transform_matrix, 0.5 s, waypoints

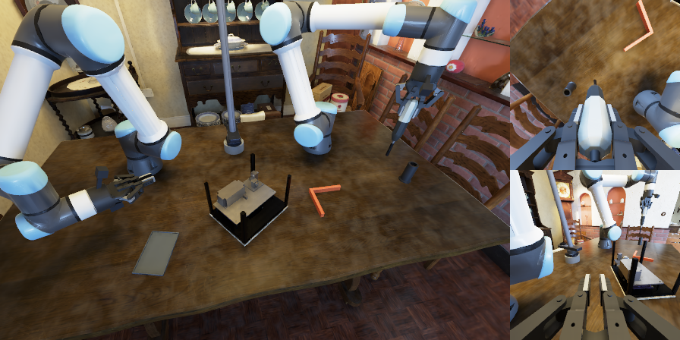R 371 -323 947, -50 86 -8, 87 50 0, 13. L 367 557 1097, -1 0 -100, -58 -81 0, 32. Camera 957 -89 1446, -74 15 -66, 20 98 0
right matrix: -0.037 0.865 -0.500 0.371 0.068 0.501 0.863 -0.323 0.997 -0.003 -0.077 0.947; gripper: 0.013
left matrix: 0.813 -0.582 -0.011 0.367 -0.582 -0.813 0.003 0.557 -0.010 0.004 -1.000 1.097; gripper: 0.032

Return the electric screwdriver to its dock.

right matrix: -0.035 0.865 -0.500 0.371 0.067 0.502 0.863 -0.323 0.997 -0.004 -0.075 0.947
left matrix: 0.999 -0.035 -0.008 0.373 -0.035 -0.999 0.001 0.629 -0.008 0.000 -1.000 1.086; gripper: 0.023
